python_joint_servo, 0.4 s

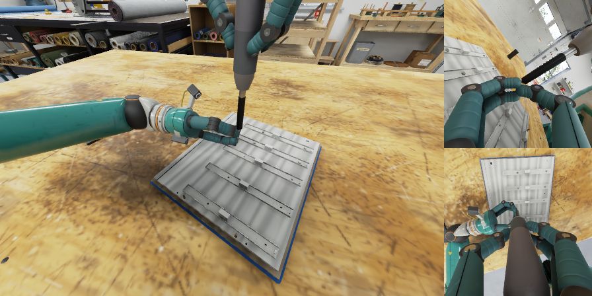R joints 108 27 -79 90 -78 88 14, 405 52 245, -2 -4 -100, -33 -94 4, 21, tips 0 -19 143, 12 21 146, -12 19 146. L joints 30 38 -37 82 -42 61 -142, 404 44 94, -5 -100 -2, -65 1 76, 0, tips 0 5 129, 12 -4 130, -12 -4 130. Torso joints 480. Base. Head 15 45. Camera 187 21 277, 68 18 -71, 26 -97 0
right.servo_j([1.883, 0.478, -1.385, 1.567, -1.368, 1.529, 0.239])
right.gripper.move(0.021)
right.move_thumb(0.000, -0.019, 0.143)
right.move_index(0.012, 0.021, 0.146)
right.move_middle(-0.012, 0.019, 0.146)
left.servo_j([0.526, 0.664, -0.651, 1.424, -0.729, 1.072, -2.482])
left.gripper.move(0.000)
left.move_thumb(0.000, 0.005, 0.129)
left.move_index(0.012, -0.004, 0.130)
left.move_middle(-0.012, -0.004, 0.130)
torso.move(0.480)
base.move(0.000, 0.000, 0.000)
head.move(0.263, 0.786)

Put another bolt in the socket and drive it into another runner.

right.servo_j([1.884, 0.474, -1.385, 1.560, -1.367, 1.531, 0.236])
right.gripper.move(0.006)
right.move_thumb(0.000, 0.005, 0.132)
right.move_index(0.012, -0.002, 0.136)
right.move_middle(-0.012, 0.003, 0.140)
left.move_thumb(0.000, 0.004, 0.127)
left.move_index(0.012, -0.002, 0.129)
left.move_middle(-0.012, -0.002, 0.129)
head.move(0.261, 0.785)
